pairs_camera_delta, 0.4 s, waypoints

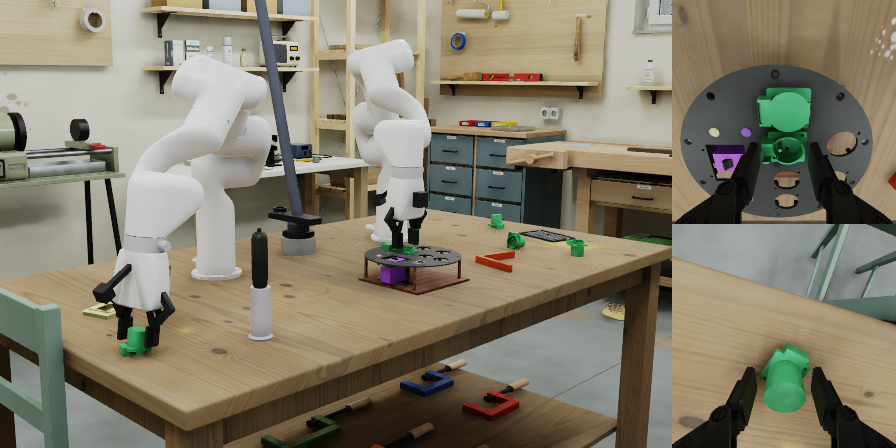R -358 194 1458, -10 99 11, -86 -15 48, 58. L 172 33 1994, -1 98 19, 72 -13 68, 52. Camera 498, 0 -98 -18

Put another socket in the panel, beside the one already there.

R: position x=+0 y=+0 z=+0 grip=-40 | L: position x=+0 y=-38 z=-7 rotation rx=+0.0 ry=-0.1 rz=+0.0
